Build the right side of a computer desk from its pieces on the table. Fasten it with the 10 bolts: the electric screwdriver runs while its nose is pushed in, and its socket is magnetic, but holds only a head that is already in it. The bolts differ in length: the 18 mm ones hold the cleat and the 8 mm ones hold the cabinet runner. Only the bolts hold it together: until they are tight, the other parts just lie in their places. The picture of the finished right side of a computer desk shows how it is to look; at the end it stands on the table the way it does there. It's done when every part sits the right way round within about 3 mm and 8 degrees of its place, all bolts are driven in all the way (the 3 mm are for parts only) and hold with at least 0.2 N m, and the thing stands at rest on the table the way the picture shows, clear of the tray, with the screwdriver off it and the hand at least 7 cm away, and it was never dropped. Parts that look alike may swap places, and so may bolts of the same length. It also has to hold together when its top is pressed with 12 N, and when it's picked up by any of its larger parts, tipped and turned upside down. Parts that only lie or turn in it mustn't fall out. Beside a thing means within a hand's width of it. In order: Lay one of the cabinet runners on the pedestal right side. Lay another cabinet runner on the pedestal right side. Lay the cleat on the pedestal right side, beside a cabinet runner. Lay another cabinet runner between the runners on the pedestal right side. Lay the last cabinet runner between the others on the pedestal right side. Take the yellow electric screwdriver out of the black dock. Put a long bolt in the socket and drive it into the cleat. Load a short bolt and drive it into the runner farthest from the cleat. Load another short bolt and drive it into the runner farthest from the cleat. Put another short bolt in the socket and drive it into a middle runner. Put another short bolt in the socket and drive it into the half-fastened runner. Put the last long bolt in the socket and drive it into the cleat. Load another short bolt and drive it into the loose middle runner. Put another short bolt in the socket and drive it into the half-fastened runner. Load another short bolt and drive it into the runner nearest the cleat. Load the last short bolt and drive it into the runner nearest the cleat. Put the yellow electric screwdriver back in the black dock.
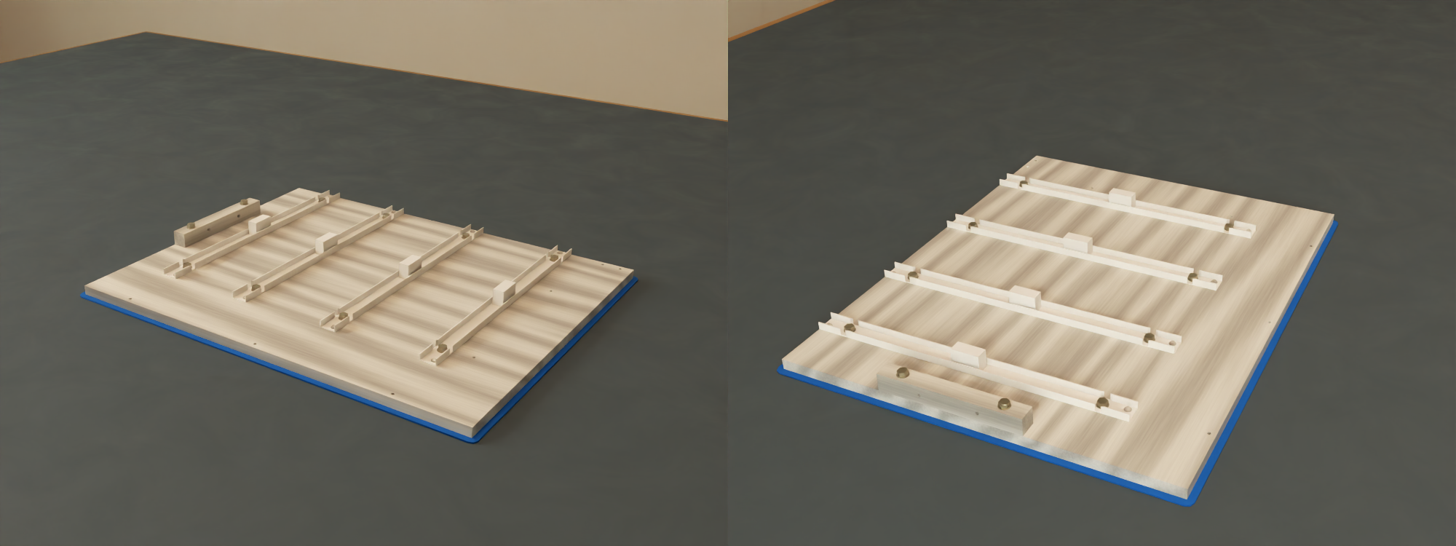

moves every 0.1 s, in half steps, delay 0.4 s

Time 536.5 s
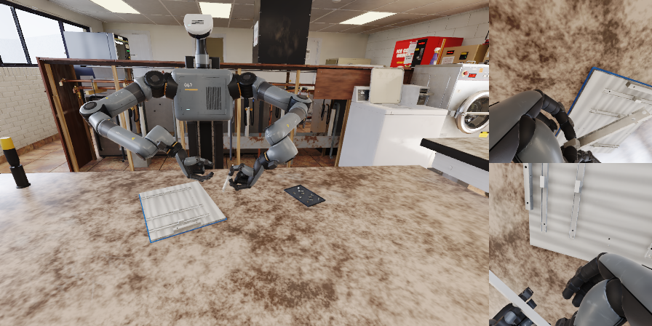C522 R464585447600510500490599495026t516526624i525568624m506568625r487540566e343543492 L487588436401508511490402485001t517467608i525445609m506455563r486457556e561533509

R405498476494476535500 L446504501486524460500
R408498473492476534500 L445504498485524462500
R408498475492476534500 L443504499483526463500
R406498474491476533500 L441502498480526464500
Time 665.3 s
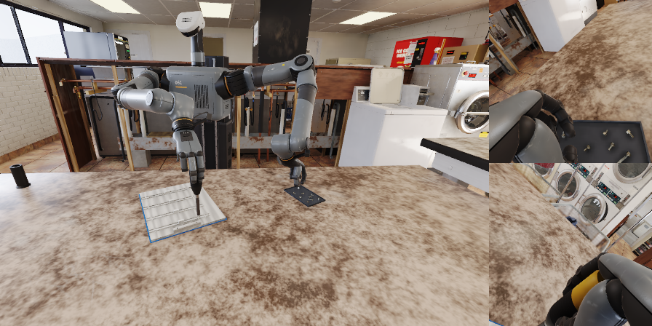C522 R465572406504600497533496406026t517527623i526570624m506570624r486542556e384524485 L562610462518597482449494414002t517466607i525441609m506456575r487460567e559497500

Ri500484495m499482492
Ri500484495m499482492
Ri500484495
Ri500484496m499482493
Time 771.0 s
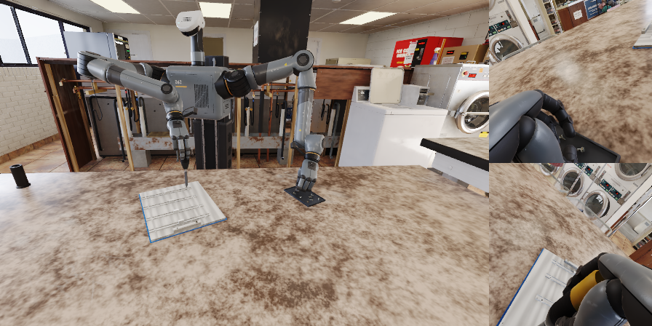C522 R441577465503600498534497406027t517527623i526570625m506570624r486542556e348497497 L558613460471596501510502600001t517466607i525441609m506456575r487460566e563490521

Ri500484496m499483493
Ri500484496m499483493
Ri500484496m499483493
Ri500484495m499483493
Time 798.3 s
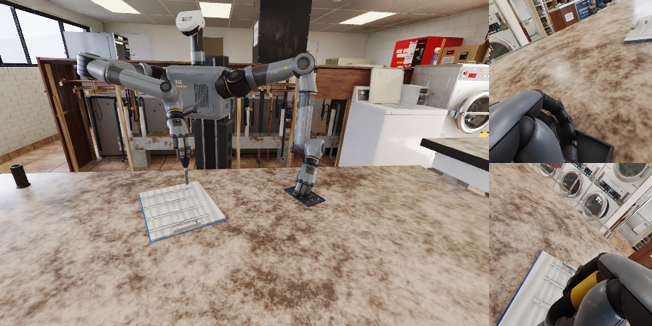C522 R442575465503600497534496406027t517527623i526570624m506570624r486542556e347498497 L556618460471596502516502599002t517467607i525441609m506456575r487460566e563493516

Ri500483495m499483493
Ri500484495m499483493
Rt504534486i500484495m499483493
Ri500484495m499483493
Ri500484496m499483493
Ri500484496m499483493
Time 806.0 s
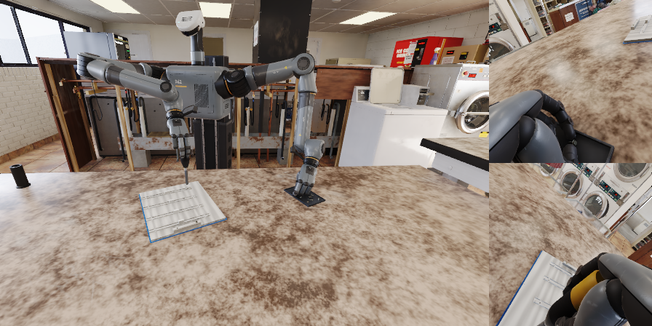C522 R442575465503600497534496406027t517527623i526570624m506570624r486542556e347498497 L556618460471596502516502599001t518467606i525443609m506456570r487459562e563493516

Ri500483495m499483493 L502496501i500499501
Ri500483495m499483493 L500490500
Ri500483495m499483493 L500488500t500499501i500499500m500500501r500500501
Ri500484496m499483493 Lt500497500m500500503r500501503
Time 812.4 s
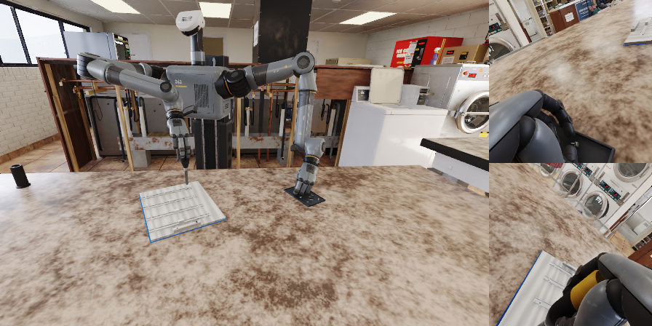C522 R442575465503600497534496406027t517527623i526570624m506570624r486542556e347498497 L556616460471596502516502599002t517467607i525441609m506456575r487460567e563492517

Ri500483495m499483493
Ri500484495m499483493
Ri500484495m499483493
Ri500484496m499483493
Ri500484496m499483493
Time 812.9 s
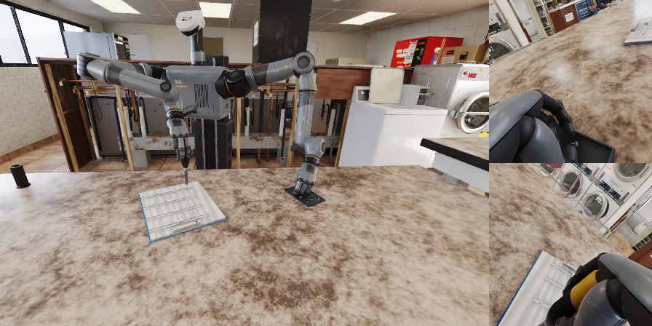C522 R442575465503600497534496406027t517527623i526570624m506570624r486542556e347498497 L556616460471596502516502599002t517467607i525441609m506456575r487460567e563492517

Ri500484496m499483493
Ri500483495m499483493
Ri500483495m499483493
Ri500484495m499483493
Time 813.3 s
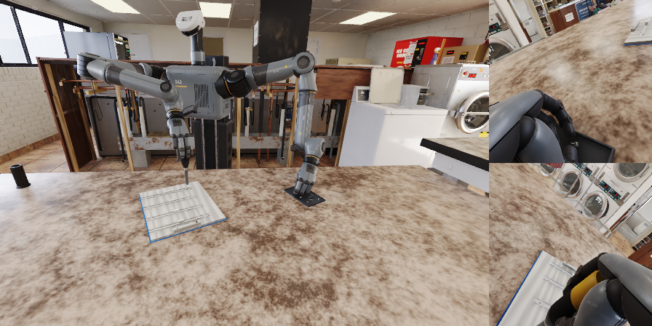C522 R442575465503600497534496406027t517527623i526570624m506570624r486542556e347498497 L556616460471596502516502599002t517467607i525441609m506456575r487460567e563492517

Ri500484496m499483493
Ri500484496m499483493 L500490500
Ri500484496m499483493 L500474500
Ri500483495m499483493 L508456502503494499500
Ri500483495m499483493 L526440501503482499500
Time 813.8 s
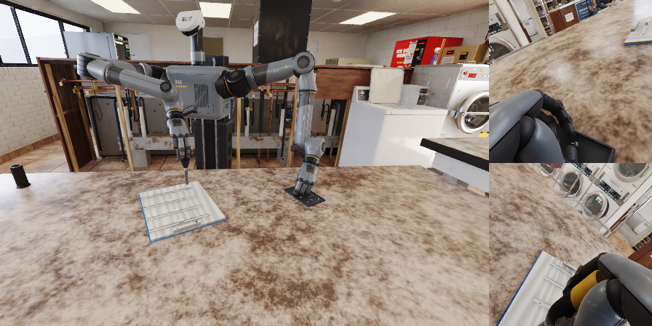C522 R442575465503600497534496406027t517527623i526570624m506570624r486542556e347498497 L556616460471596502516502599002t517467607i525441609m506456575r487460567e563492517

Ri500484495m499483493 L547448499504466497500
Ri500484496m499483493 L571474492506450496500
Ri500484496m499483493 L574502489505448498500e501502507
Ri500484496m499483493 L564528491505456498500e503512479
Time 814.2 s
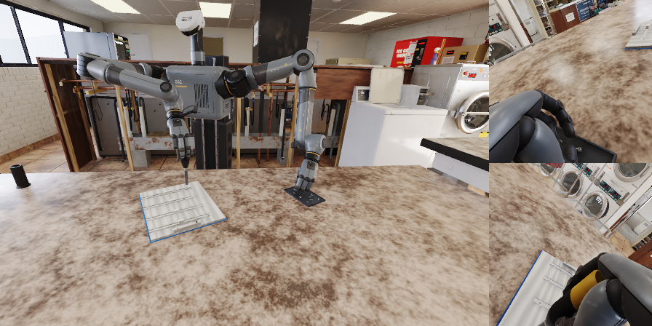C522 R442575464503600497534496406027t517527623i526570624m506570624r486542556e347498497 L558609460472596503512501599002t517467607i525441609m506456575r487460567e562486525

Ri500483495m499483493 L542540496505470498500
Ri500483495m499483493 L518538500
Ri500484495m499483493 L504526500501498498500
Ri500484495m499483493 L503512504
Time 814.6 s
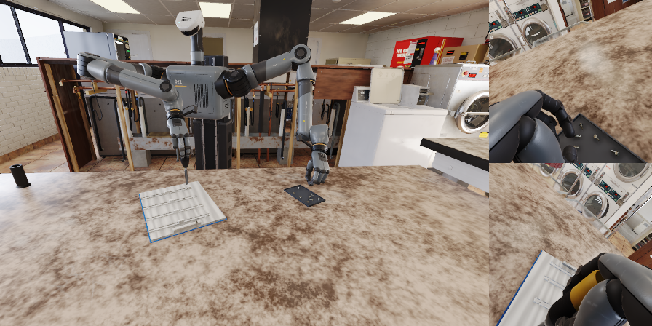C522 R442575465503600497534496406027t517527623i526570624m506570624r486542556e347498497 L572605458473596496478498597002t517467607i525441609m506456575r487460567e562485527

Ri500484496m499483493
Ri500484496m499483493
Ri500484496m499483493
Ri500483495m499483493
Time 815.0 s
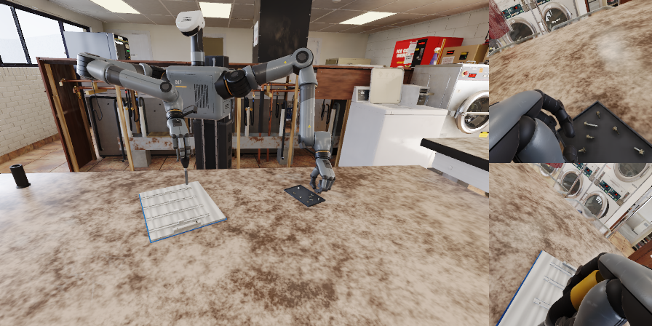C522 R442575465503600497534496406027t517527623i526570624m506570624r486542556e347498497 L576612458474596496469496595002t517467607i525441609m506456575r487460567e562488522

Ri500483495m499483493
Ri500484495m499483493
Ri500484496m499483493
Ri500484496m499483493
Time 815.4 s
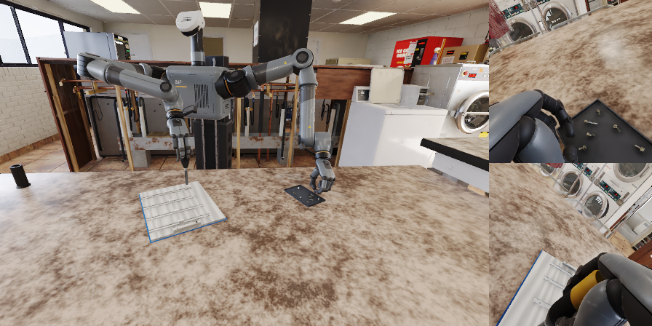C522 R442575465503600497534496406027t517527623i526570624m506570624r486542556e347498497 L576612458474597496469496595002t517467607i525441609m506456575r487460567e562488522

Ri500484496m499483493
Ri500483495m499483493
Ri500483495m499483493
Ri500484495m499483493
Ri500484496m499483493
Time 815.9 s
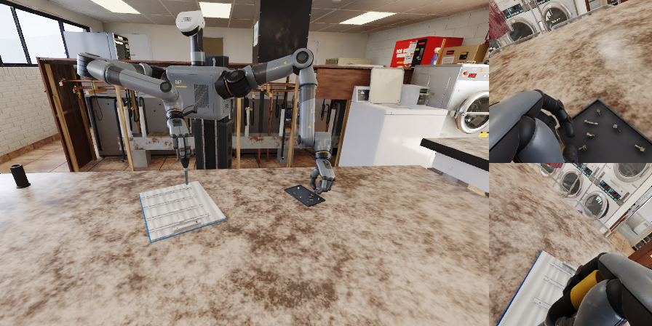C522 R442575465503600497534496406027t517527623i526570624m506570624r486542556e347498497 L576612458474597496469496595002t517467607i525441609m506456575r487460567e562488522

Ri500484496m499483493
Ri500484496m499483493
Ri500483495m499483493
Ri500483495m499483493
Ri500484495m499483493
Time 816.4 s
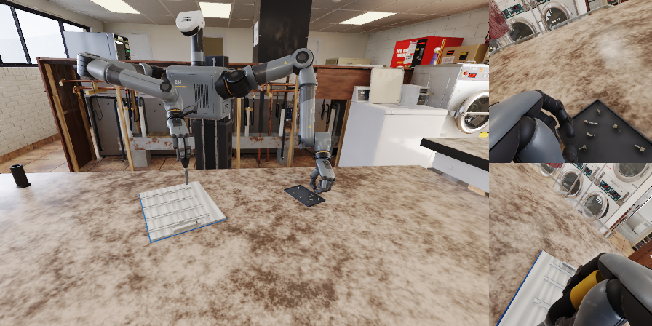C522 R442575465503600497534496406027t517527623i526570624m506570624r486542556e347498497 L576612458474597496469496595002t517467607i525441609m506456575r487460567e562488522

Ri500484495m499483493
Ri500484496m499483493
Ri500484496m499483493
Ri500484496m499483493
Ri500483495m499483493
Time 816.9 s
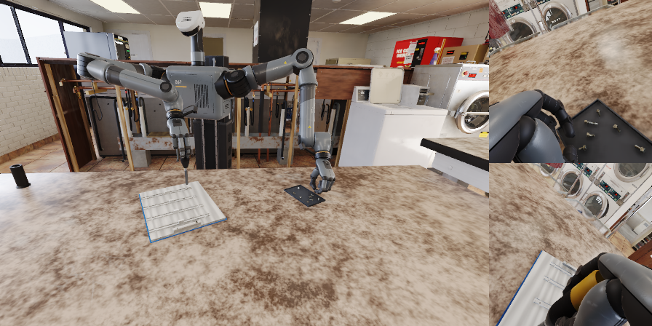C522 R442575465503600497534496406027t517527623i526570624m506570624r486542556e347498497 L576612458474597496469496595002t517467607i525441609m506456575r487460567e562488522

Ri500483495m499483493
Ri500484495m499483493
Ri500484496m499483493
Ri500484496m499483493
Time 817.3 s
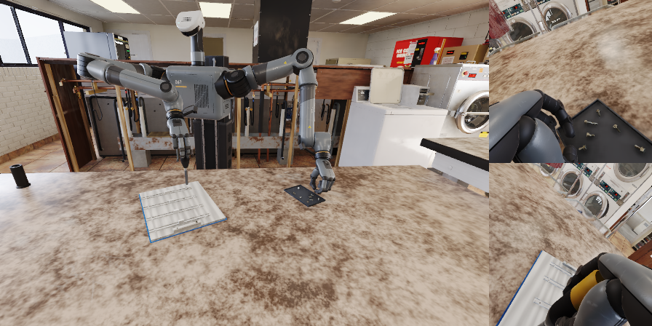C522 R442575465503600497534496406027t517527623i526570624m506570624r486542556e347498497 L576612458474597496469496595002t517467607i525441609m506456575r487460567e562488522

Ri500484496m499483493
Ri500483495m499483493
Ri500483495m499483493
Ri500484495m499483493
Ri500484496m499483493 L497502501
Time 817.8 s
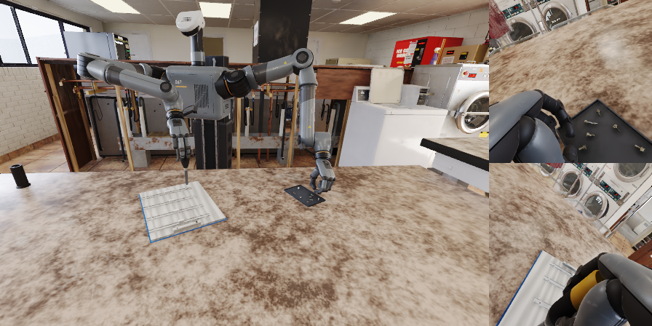C522 R442575465503600497534496406027t517527623i526570624m506570624r486542556e347498497 L576612458474597496469496595002t517467607i525441609m506456575r487460567e562488522

Ri500484496m499483493 L493510501501500498500
Ri500484496m499483493 L488520501501502498500
Ri500483495m499483493 L491520500501502498500
Ri500483495m499483493 L498516499
Ri500484495m499483493
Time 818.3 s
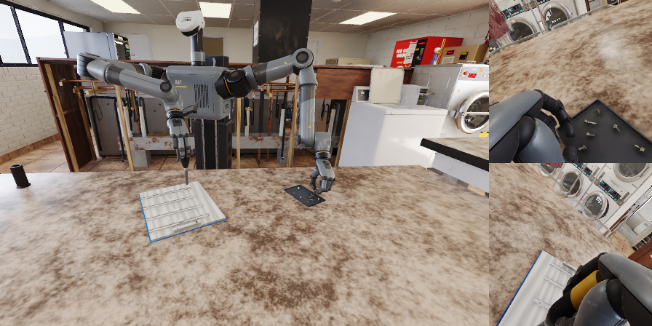C522 R442575465503600497534496406027t517527623i526570624m506570624r486542556e347498497 L576613458475597496469496595002t517467607i525441609m506456575r487460567e562489521

Ri500484495m499483493
Ri500484496m499483493 L499500502
Ri500484496m499483493
Ri500484496m499483493
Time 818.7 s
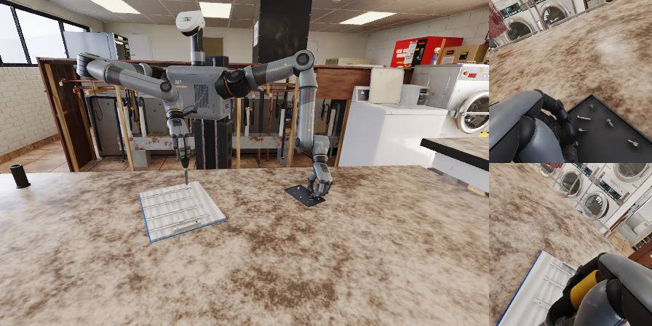C522 R442575464503600497534496406027t517527623i526570624m506570624r486542556e347498497 L574617458475597496469496595002t517467607i525441609m506456575r487460567e563491518

Ri500483495m499483493 L500500500
Ri500484495m499483493 L501502498
Ri500484495m499483493
Ri500484496m499483493 L500504500
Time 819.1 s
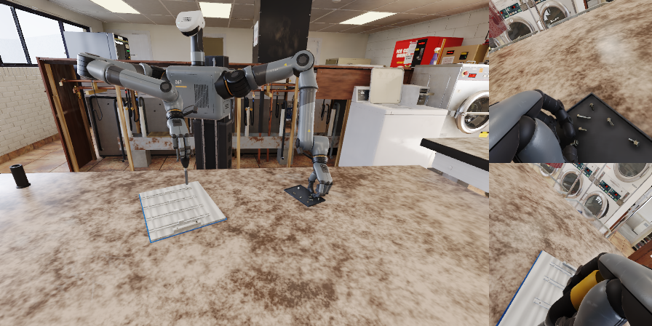C522 R442575465503600497534496406027t517527623i526570624m506570624r486542556e347498497 L574617458476597496469496595002t517467607i525441609m506456575r487460567e563491518

Ri500484496m499483493
Ri500484496m499483493 L499502502
Ri500484495m499483493 L500500500
Ri500484495m499483493
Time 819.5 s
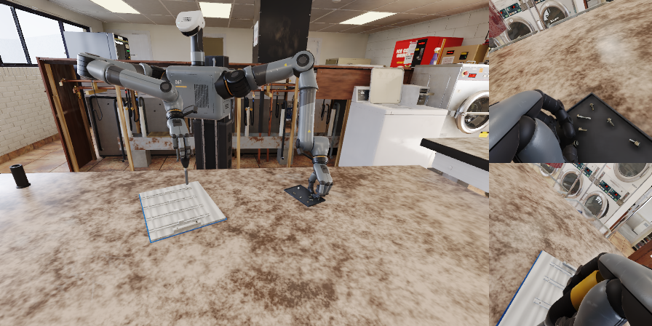C522 R442575465503600497534496406027t517527623i526570624m506570624r486542556e347498497 L575617458476597496469496595002t517467607i525441609m506456575r487460567e563491517

Ri500484496m499483493 Lt500500501
Ri500484496m499483493
Ri500484496m499483493
Ri500484495m499483493
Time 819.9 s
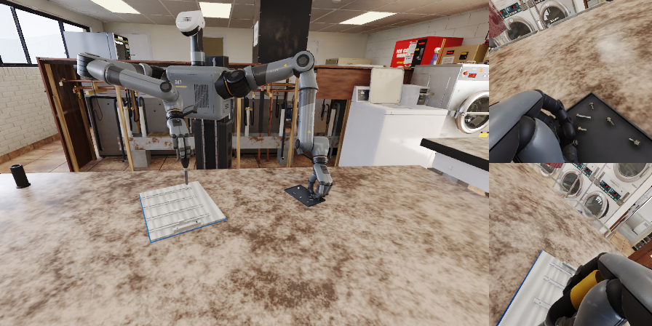C522 R442575465503600497534496406027t517527623i526570624m506570624r486542556e347498497 L575618457476597497469496595001t517466607i525441609m506456575r487460567e563491517

Ri500484495m499483493
Ri500484496m499483493
Ri500484496m499483493
Ri500484496m499483493
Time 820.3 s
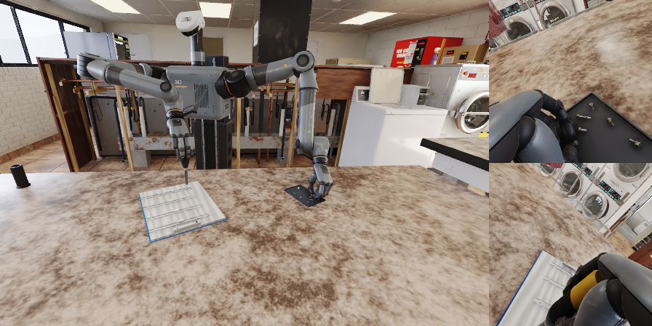C522 R442575465503600497534496406027t517527623i526570624m506570624r486542556e347498497 L575618457476597496469496595001t517466608i525441609m506456575r487460567e563491517

Ri500484495m499483493
Ri500484495m499483493
Ri500484496m499483493
Ri500484496m499483493
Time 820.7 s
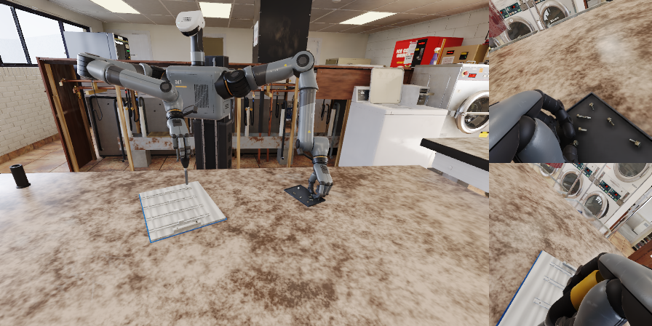C522 R442575465503600497534496406027t517527623i526570624m506570624r486542556e347498497 L575618457476597496469496595001t517466608i525441609m506456575r487460567e563491517

Ri500484496m499483493
Ri500484495m499483493 Lt500501501
Ri500484495m499483493 Lt500499500i500501500
Ri500484496m499483493 Lt500496500i500505500
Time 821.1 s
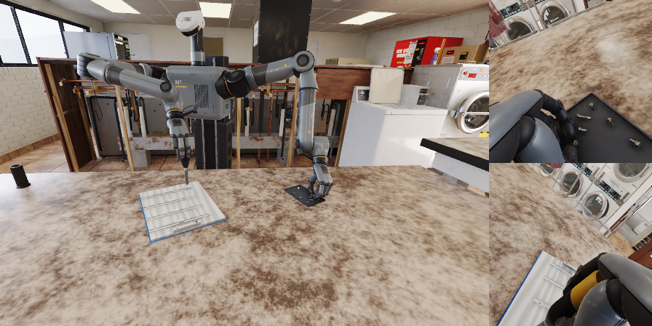C522 R442575465503600497534496406027t517527623i526570624m506570624r486542556e347498497 L575618457476597496469496595001t517466608i525441609m506456575r487460567e563491517

Ri500484496m499483493 L501502503
Ri500484496m499483493 Lt500496500i500505500
Ri500484496m499483493 L502504501t500497500i500505500
Ri500484496m499483493 Lt500497500
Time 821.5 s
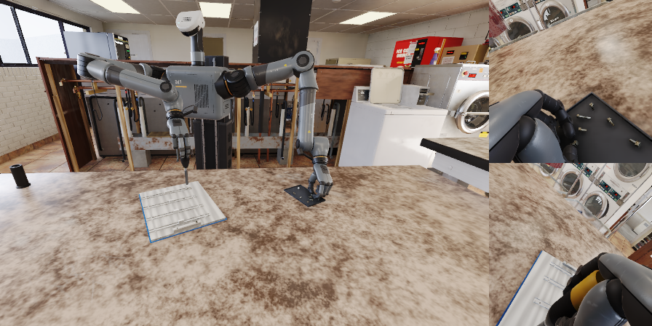C522 R442575465503600497534496406027t517527623i526570624m506570624r486542556e347498497 L575618457476597497469496595001t517466608i525441609m506456575r487460567e563491517

Ri500484495m499483493 L500502500
Ri500483495m499483493 Lt500501500i500501499
Ri500484495m499483493 Lm500500498r500500498
Ri500484496m499483493 Lt500499500i500502499m500500497r500500497
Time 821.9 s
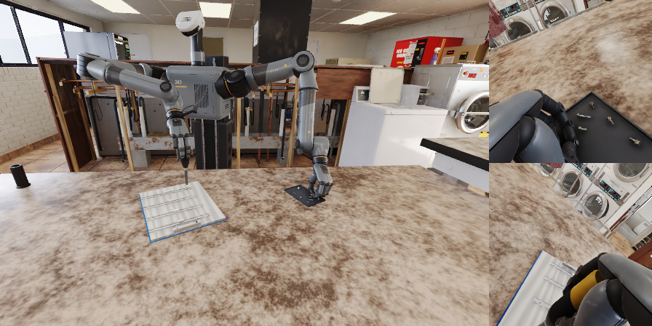C522 R442575465503600497534496406027t517527623i526570624m506570624r486542556e347498497 L575618458476597496469496595000t518461607i524447609m506456575r487460567e563491517

Ri500484496m499483493 Lt500499500m500500497
Ri500484496m499483493 Lm500500497r500500498
Ri500484495m499483493
Ri500484495m499483493
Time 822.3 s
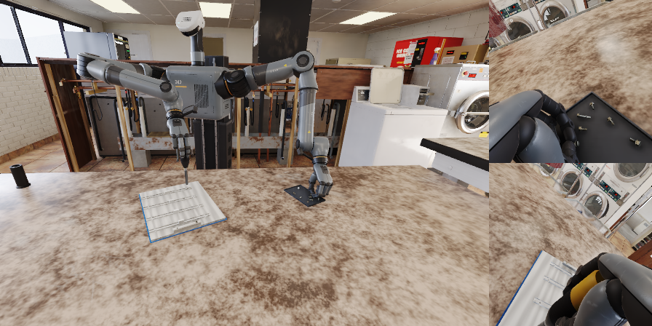C522 R442575465503600497534496406027t517527623i526570624m506570624r486542556e347498497 L575618458476597496469496595000t518462607i524449608m506456574r487460565e563491517

Ri500484495m499483493
Ri500484496m499483493 Lr500499499
Ri500484496m499483493
Ri500484496m499483493
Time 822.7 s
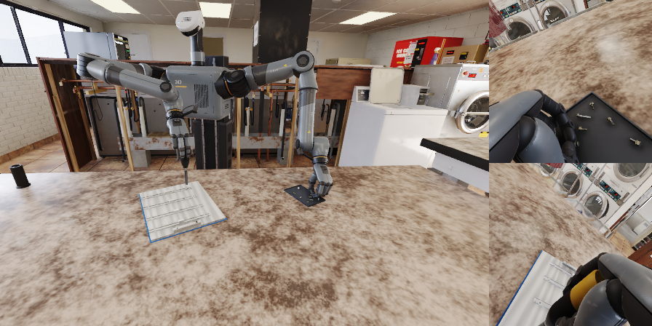C522 R442575465503600497534496406027t517527623i526570624m506570624r486542556e347498497 L575618458476597496469496595000t518461607i524449609m506456570r487460563e563491517

Ri500484496m499483493
Ri500484496m499483493
Ri500484495m499483493
Ri500484495m499483493
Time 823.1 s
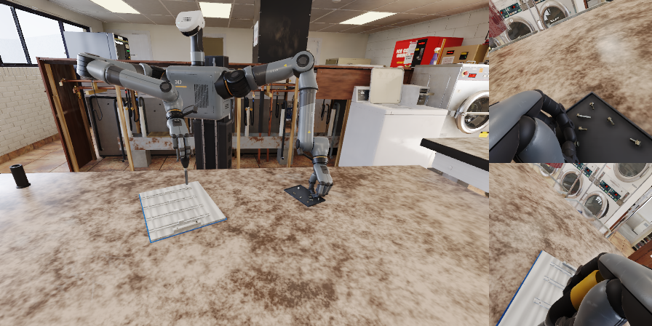C522 R442575465503600497534496406027t517527623i526570624m506570624r486542556e347498497 L575618458476597496469496595000t518461607i524449609m506456570r487459562e563491517

Ri500484495m499483493
Ri500484496m499483493
Ri500484496m499483493
Ri500484496m499483493
Ri500484496m499483493
Ri500484496m499483493
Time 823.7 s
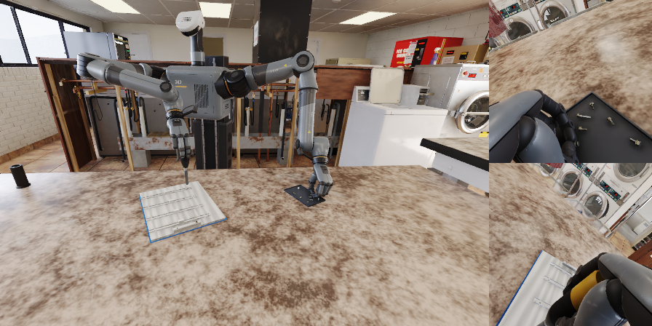C522 R442575465503600497534496406027t517527623i526570624m506570624r486542556e347498497 L575618458476597496469496595000t518461607i524449609m506456570r487459562e563491517

Ri500484495m499483493
Ri500484495m499483493
Ri500484495m499483493
Ri500484496m499483493
Ri500484496m499483493
Ri500484496m499483493
